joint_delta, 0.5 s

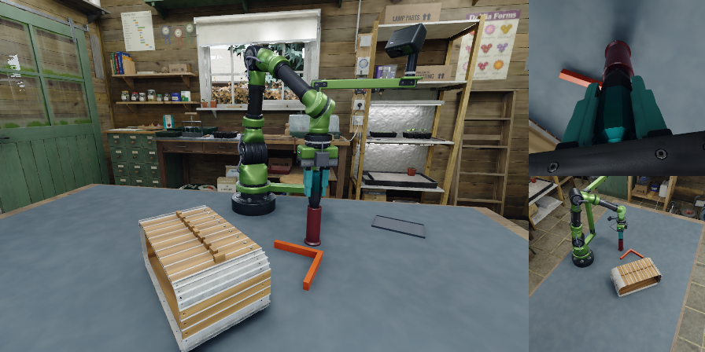R joints -33 3 12 121 -18 67 10, 224 221 155, -2 0 -100, -29 96 0, 31. Camera 864 198 366, -95 -17 -26, -18 98 0

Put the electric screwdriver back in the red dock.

R499504501504501490507470
